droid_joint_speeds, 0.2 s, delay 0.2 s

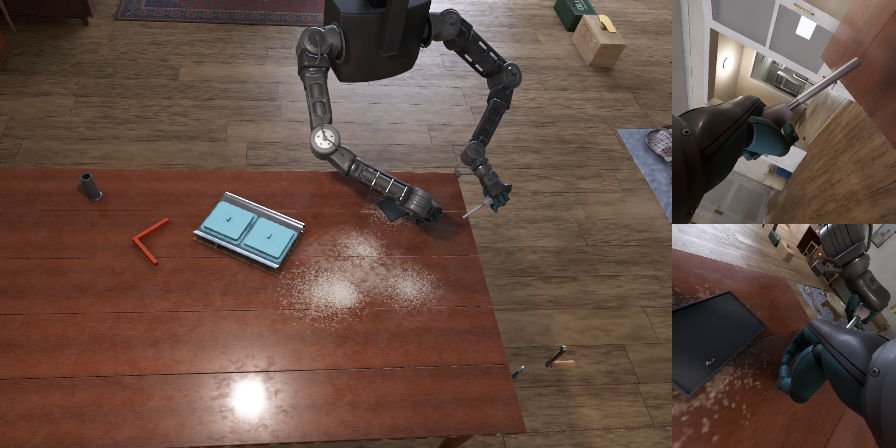R joints 59 15 -75 60 95 -66 -77, 548 5 17, 6 -2 -100, -34 94 -4, 0, tips 17 39 106, 20 52 108, 6 44 66, -10 41 59. L joints 38 51 -71 103 -25 -58 68, 612 277 69, 55 40 -74, -84 26 -48, 0, tips 36 -62 103, 19 -35 72, 5 -33 71, -9 -30 65. Torso joints 415. Base. Camera 1377 -787 1419, -53 28 -80, 37 93 8

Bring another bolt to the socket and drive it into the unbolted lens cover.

[-0.04, -0.04, 0.01, -0.09, -0.01, 0.02, -0.07, 1.00, 0.000, -0.010, 0.009, 0.001, 0.007, 0.008, 0.000, 0.000, 0.000, 0.000, 0.000, 0.000, 0.00, 0.00, 0.00, 0.00, 0.00, 0.00, 0.00, 1.00, 0.000, 0.000, 0.000, 0.000, 0.000, 0.000, 0.000, 0.000, 0.000, 0.000, 0.000, 0.000, 0.000, 0.000, 0.000, 0.00]
